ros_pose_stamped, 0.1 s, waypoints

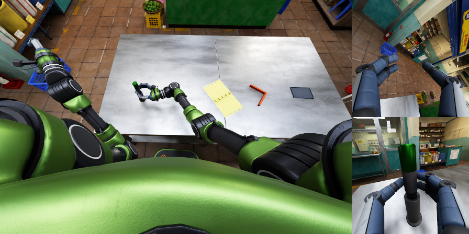R 529 273 892, 26 97 -1, 97 -26 1, 23, tips 0 -20 145, 12 19 146, -12 20 146. L 469 598 1205, 47 86 -17, 63 -20 75, 49, tips 0 34 145, 12 -33 146, -12 -33 146. Base. Camera 89 5 1577, 36 2 -93, 6 -100 0
right_pose: {position: {x: 0.5294, y: 0.2726, z: 0.8920}, orientation: {x: -0.560, y: -0.435, z: -0.560, w: 0.428}}
right_gripper: {position: 0.0228}
right_thumb: {thumb_x: 0.0000, thumb_y: -0.0204, thumb_z: 0.1450}
right_index: {index_x: 0.0115, index_y: 0.0195, index_z: 0.1460}
right_middle: {middle_x: -0.0115, middle_y: 0.0195, middle_z: 0.1458}
left_pose: {position: {x: 0.4692, y: 0.5983, z: 1.2048}, orientation: {x: -0.436, y: -0.630, z: -0.640, w: 0.066}}
left_gripper: {position: 0.0495}
left_thumb: {thumb_x: 0.0000, thumb_y: 0.0337, thumb_z: 0.1455}
left_index: {index_x: 0.0115, index_y: -0.0332, index_z: 0.1462}
left_middle: {middle_x: -0.0115, middle_y: -0.0326, middle_z: 0.1461}
base: {forward: 0.0000, left: 0.0000, turn_left: 0.000}

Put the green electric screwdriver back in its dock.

right_pose: {position: {x: 0.5297, y: 0.2725, z: 0.8883}, orientation: {x: -0.560, y: -0.435, z: -0.560, w: 0.428}}
right_gripper: {position: 0.0084}
right_thumb: {thumb_x: 0.0000, thumb_y: 0.0003, thumb_z: 0.1364}
right_index: {index_x: 0.0115, index_y: 0.0013, index_z: 0.1392}
right_middle: {middle_x: -0.0115, middle_y: 0.0029, middle_z: 0.1396}
left_pose: {position: {x: 0.4691, y: 0.5984, z: 1.2048}, orientation: {x: -0.436, y: -0.630, z: -0.640, w: 0.066}}
left_thumb: {thumb_x: 0.0000, thumb_y: 0.0339, thumb_z: 0.1455}
left_index: {index_x: 0.0115, index_y: -0.0335, index_z: 0.1462}
left_middle: {middle_x: -0.0115, middle_y: -0.0329, middle_z: 0.1462}
base: {forward: 0.0000, left: 0.0006, turn_left: 0.000}
